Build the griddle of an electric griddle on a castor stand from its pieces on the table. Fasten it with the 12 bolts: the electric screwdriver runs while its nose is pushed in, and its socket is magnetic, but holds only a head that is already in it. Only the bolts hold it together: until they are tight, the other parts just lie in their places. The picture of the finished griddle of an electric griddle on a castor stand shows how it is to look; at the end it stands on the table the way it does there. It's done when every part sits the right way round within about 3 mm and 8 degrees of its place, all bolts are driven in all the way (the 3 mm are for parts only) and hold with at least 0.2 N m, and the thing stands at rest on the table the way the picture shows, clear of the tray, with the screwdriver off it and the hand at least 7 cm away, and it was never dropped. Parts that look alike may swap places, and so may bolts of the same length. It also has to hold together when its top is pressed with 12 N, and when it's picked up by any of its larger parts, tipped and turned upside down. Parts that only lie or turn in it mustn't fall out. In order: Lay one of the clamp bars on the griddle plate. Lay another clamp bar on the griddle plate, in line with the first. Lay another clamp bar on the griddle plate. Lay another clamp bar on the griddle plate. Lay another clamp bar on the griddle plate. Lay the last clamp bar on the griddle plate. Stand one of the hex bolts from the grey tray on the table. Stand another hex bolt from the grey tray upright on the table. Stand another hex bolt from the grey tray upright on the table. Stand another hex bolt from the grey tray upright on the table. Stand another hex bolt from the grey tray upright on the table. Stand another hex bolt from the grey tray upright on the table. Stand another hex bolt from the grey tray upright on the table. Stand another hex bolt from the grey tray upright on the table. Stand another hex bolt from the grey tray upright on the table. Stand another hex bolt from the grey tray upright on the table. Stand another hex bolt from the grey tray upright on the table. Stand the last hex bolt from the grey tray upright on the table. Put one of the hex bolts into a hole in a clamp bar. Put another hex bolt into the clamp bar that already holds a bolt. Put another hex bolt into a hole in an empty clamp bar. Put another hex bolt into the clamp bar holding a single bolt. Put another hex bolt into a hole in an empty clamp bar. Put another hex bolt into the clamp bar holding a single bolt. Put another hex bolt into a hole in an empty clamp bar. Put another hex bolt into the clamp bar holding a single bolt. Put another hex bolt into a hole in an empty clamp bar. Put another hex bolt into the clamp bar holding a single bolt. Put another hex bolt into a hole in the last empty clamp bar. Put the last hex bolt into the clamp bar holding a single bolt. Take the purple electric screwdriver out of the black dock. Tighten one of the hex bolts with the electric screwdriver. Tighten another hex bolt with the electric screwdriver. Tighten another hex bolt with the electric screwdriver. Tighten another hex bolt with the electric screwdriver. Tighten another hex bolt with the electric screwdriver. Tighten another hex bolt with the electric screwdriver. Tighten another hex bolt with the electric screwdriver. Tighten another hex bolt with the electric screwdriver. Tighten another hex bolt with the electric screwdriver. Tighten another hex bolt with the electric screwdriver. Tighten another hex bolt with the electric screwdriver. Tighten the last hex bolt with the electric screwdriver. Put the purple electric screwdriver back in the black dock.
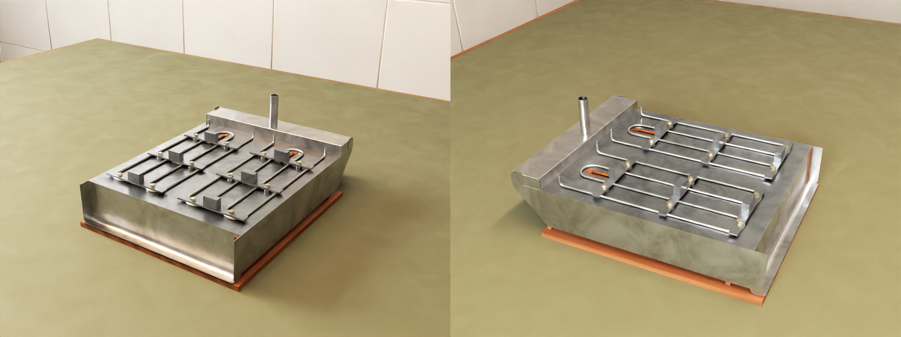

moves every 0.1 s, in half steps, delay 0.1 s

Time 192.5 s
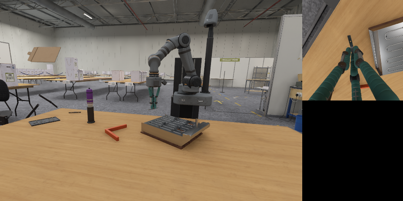C511 R505558486501600498594499465010e550449504

R509500492500536500500
R507500490500538500500
R507500488500538500500
R508500489500536500500
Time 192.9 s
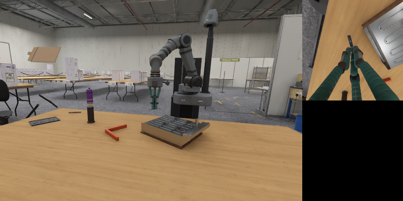C511 R507558485500600499582499442010e551449503

R507500490500536500500
R507498490500538500500
R507498490500538500500
R508500489500538500500
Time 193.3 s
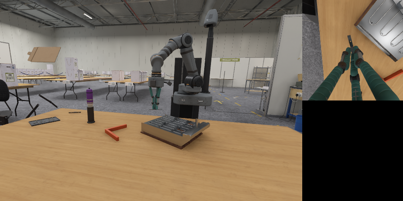C511 R508557482500600499559499419010e553449502

R508502489500536497500
R509500492500536497500
R507500490500538500500
R507500490500538500500
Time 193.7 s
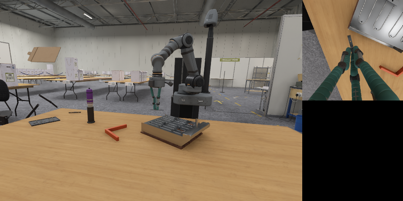C511 R510558480501600499537498407010e553450501

R507500490500536500500
R507498490500536500500
R508498489500538500500
R508500489500538500500
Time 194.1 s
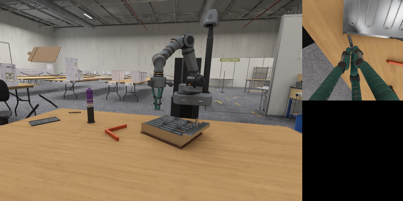C511 R512557477501600499505499400010e555450500

R507502490500538500500
R507502490500536500500
R507500490500536500500
R507498490500538500500
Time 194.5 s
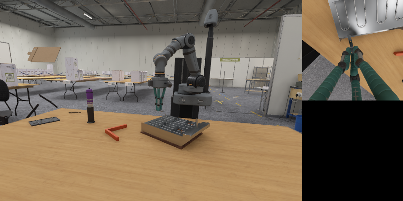C511 R513558476500600499480499402010e556450500

R508500489500538500500
R508500489500536500500
R508500489500536500500
R509500492500538500500
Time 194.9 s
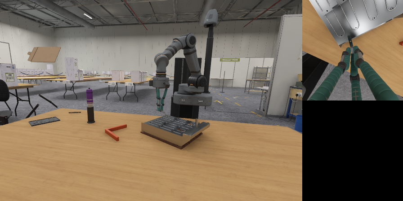C511 R515558473500600499450499413010e557451498

R509500492500538500500
R508500489500538500500
R508500489500538500500
R508500489500536500500
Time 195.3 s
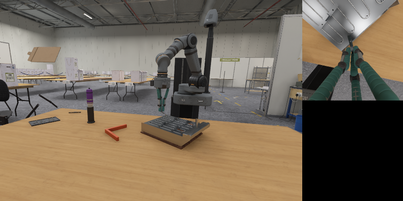C511 R517558471500600500427500432010e559451497

R507500490500536500500
R507500490498538499500
R507500490498538499500
R507500490500536500500
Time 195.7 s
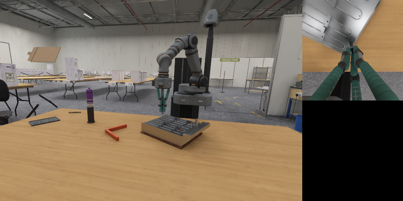C511 R519558469501600499411500455010e560452497

R507500490502536501500
R508498489500538500500
R508498489500538500500
R507500490500538500500
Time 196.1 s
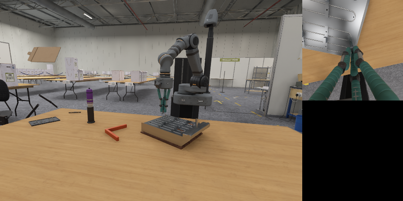C511 R520557467500600499402500479010e561452496

R507500490500536500500
R507500490500534500500
R507500490500532500500
R506500492500528500500
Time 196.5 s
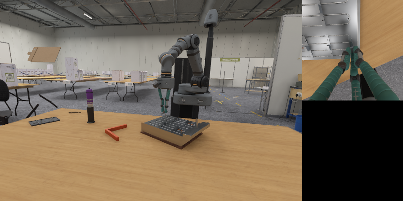C511 R522557465500600500400500507010e562452495

R506502495500522500500
R502506497500514500500
R501510498500506500500
R500512500
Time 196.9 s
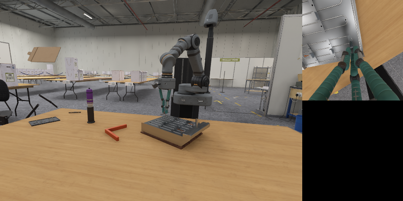C511 R523558464500600500402500521010e562453494

R500508500
R500504500
hold
hold
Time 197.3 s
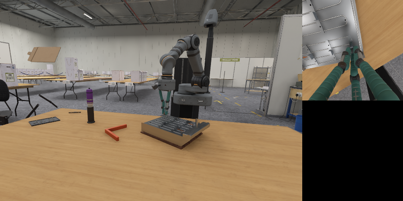C511 R523560464500600500402500521010e562453494

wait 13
R500502500501502498500
R500504500
R500508500503500500500
R501510498
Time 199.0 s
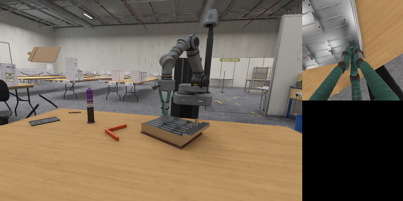C511 R523561464501600501402501522010e561454493

R501510498503500500500
R500508500
R499506502
R500504500
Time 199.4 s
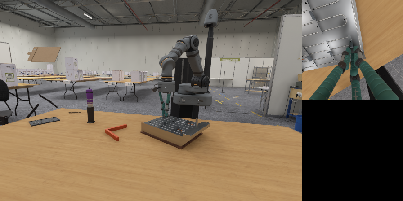C511 R523563463501600502402501522010e560455492

hold
hold
R500500500
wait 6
Re506506502
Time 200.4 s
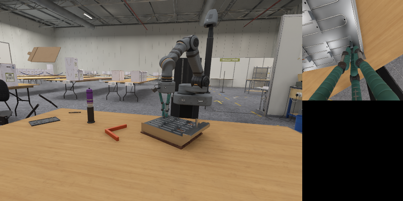C511 R523563463501600502402501522010e560455492

R500504500
R502506501
R500506500
R500500500
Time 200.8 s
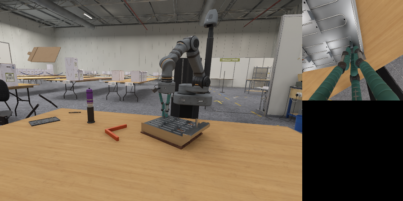C511 R523564463501600502402500522010e560456492

hold
hold
R500500500
hold
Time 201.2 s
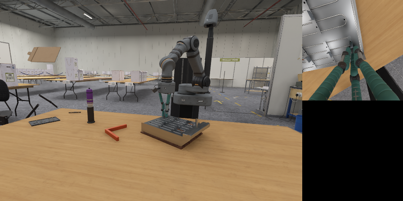C511 R523564463501600502402500522010e560456492

R500500500500500500514
R500500500500500500512
hold
hold
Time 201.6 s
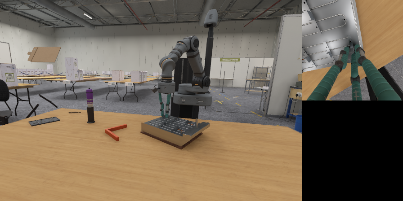C511 R523564463501600502402500522022e560456492

hold
R500496500
R500490500500500500540
R500484500
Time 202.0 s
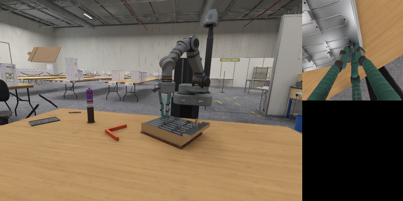C511 R523563464501600502402501522022e561456492

R498478499
R498472499
R500472500
R500478503
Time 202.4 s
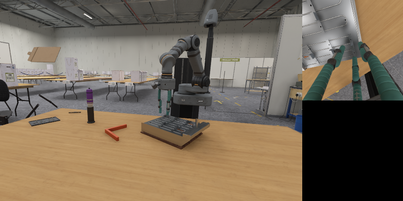C511 R523557463501600502402500522056e562454494

R500486500
hold
hold
R500500500
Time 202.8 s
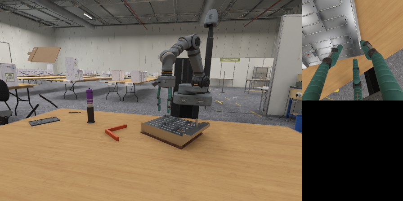C511 R523555463501600502402500522062e563453494

hold
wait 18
B500496500
B500487500
B500475500
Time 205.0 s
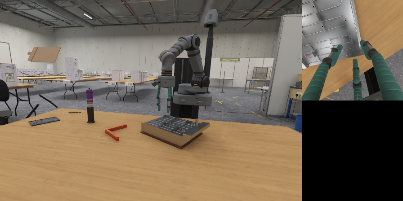C511 R521555464501600502402500522062e561453494

B500464500
B500454500
B500446501
B500440501
